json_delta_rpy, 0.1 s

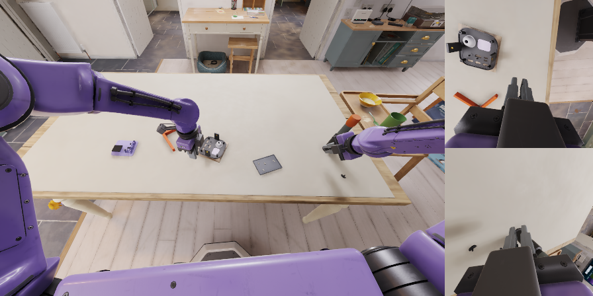R 492 -490 97, 51 -1 -86, 83 24 49, 12. L 481 77 138, 0 0 -100, -93 36 0, 9. Base. Camera 123 -6 652, 59 -5 -80, -8 -100 0

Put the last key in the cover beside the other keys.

{"right": {"position": {"x": -18.3, "y": -11.8, "z": -5.2}, "rotation": {"roll": -0.3, "pitch": 5.3, "yaw": 2.4}}}
